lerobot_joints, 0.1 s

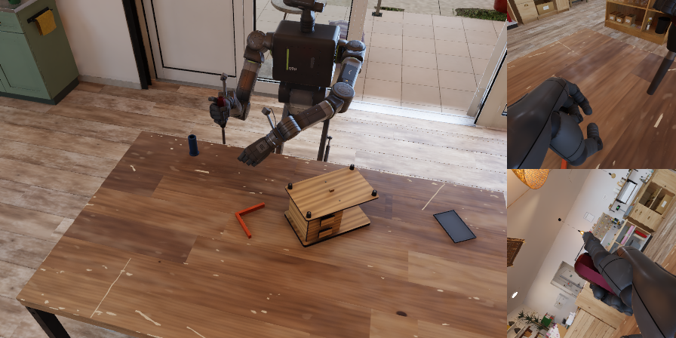R joints 36 8 -3 104 22 -30 88, 632 -169 1186, 60 75 28, 76 -65 11, 0, tips 66 97 77, 21 33 81, 5 28 66, -11 26 61, -27 36 71. L joints 87 1 -77 36 107 -52 7, 643 -108 991, -28 -50 -82, -87 49 0, 5, tips 17 -33 106, 18 -62 108, 7 -43 74, -10 -40 66, -21 -40 59. Torso joints 285. Base. Camera 1795 265 2065, -70 -21 -69, -28 96 -1
{"right_j1.pos": 35.6, "right_j2.pos": 8.2, "right_j3.pos": -3.4, "right_j4.pos": 104.3, "right_j5.pos": 22.5, "right_j6.pos": -29.8, "right_j7.pos": 87.8, "right_grip.pos": 0, "right_thumb_x.pos": 66.3, "right_thumb_y.pos": 96.6, "right_thumb_z.pos": 76.8, "right_index_x.pos": 21.3, "right_index_y.pos": 32.9, "right_index_z.pos": 80.6, "right_middle_x.pos": 5.0, "right_middle_y.pos": 27.6, "right_middle_z.pos": 66.3, "right_ring_x.pos": -11.1, "right_ring_y.pos": 26.2, "right_ring_z.pos": 61.2, "right_little_x.pos": -26.9, "right_little_y.pos": 36.1, "right_little_z.pos": 70.8, "left_j1.pos": 86.8, "left_j2.pos": 0.9, "left_j3.pos": -77.4, "left_j4.pos": 36.4, "left_j5.pos": 107.0, "left_j6.pos": -52.3, "left_j7.pos": 6.9, "left_grip.pos": 5, "left_thumb_x.pos": 17.0, "left_thumb_y.pos": -32.7, "left_thumb_z.pos": 105.8, "left_index_x.pos": 17.8, "left_index_y.pos": -62.1, "left_index_z.pos": 107.7, "left_middle_x.pos": 6.6, "left_middle_y.pos": -43.0, "left_middle_z.pos": 73.8, "left_ring_x.pos": -9.9, "left_ring_y.pos": -40.4, "left_ring_z.pos": 65.8, "left_little_x.pos": -21.0, "left_little_y.pos": -39.6, "left_little_z.pos": 59.2, "t1.pos": 285.1, "forward.pos": 0.0, "left.pos": 0.0, "turn_left.pos": 0.0}

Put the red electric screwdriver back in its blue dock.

{"right_j1.pos": 35.8, "right_j2.pos": 8.1, "right_j3.pos": -3.5, "right_j4.pos": 104.2, "right_j5.pos": 22.2, "right_j6.pos": -30.2, "right_j7.pos": 87.8, "right_grip.pos": 0, "right_thumb_x.pos": 64.4, "right_thumb_y.pos": 95.2, "right_thumb_z.pos": 80.3, "right_index_x.pos": 21.2, "right_index_y.pos": 32.1, "right_index_z.pos": 74.7, "right_middle_x.pos": 5.1, "right_middle_y.pos": 28.7, "right_middle_z.pos": 59.8, "right_ring_x.pos": -11.1, "right_ring_y.pos": 28.2, "right_ring_z.pos": 56.3, "right_little_x.pos": -26.9, "right_little_y.pos": 36.6, "right_little_z.pos": 67.3, "left_j1.pos": 86.7, "left_j2.pos": 0.9, "left_j3.pos": -77.3, "left_j4.pos": 36.1, "left_j5.pos": 107.2, "left_j6.pos": -52.4, "left_j7.pos": 6.6, "left_grip.pos": 5, "left_thumb_x.pos": 17.0, "left_thumb_y.pos": -33.1, "left_thumb_z.pos": 106.3, "left_index_x.pos": 17.7, "left_index_y.pos": -62.0, "left_index_z.pos": 107.6, "left_middle_x.pos": 6.5, "left_middle_y.pos": -43.1, "left_middle_z.pos": 74.0, "left_ring_x.pos": -9.9, "left_ring_y.pos": -40.3, "left_ring_z.pos": 65.0, "left_little_x.pos": -20.8, "left_little_y.pos": -39.6, "left_little_z.pos": 59.2, "t1.pos": 285.2, "forward.pos": -27.1, "left.pos": -47.9, "turn_left.pos": 0.0}
